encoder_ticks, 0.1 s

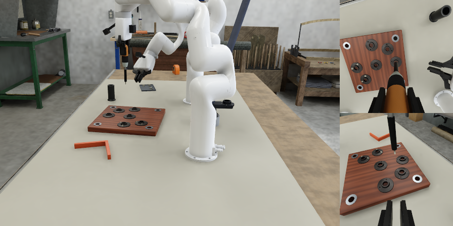R joints 16 -30 -29 166 60 48 59, 370 -238 163, 29 77 -57, 92 -39 -7, 11. L joints 61 20 -15 75 5 86 33, 421 -109 333, -1 -1 -100, -24 -97 1, 31. Camera 164 1414 565, 2 -94 -34, -100 -3 2
2229,1712,1716,3937,2733,2600,2719,11,2747,2271,1882,2904,2109,3024,2425,31

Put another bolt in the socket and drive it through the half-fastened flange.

2150,1697,1750,3936,2615,2595,2846,11,2715,2242,1870,2989,2108,2968,2374,20
